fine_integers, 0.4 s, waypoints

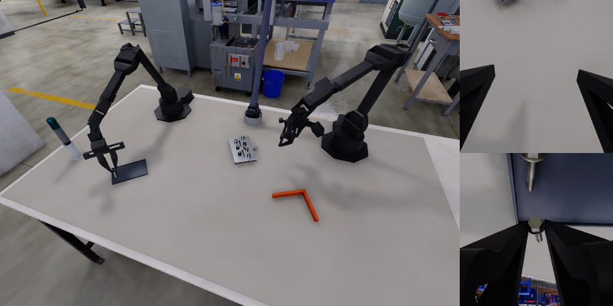R 572 -447 44, 36 36 -86, -74 67 -3, 13. L 238 192 113, 1 -32 -95, -100 0 -1, 66. Camera 967 231 738, -66 -25 -71, -34 94 -2
57247,-44686,4442,-10723,24084,2540,1342,23808,19236,11337,20537,-20480,3405,6600

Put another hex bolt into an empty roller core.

53634,-39444,6647,-16078,20463,2231,872,23806,19235,11335,20541,-20476,3402,6600
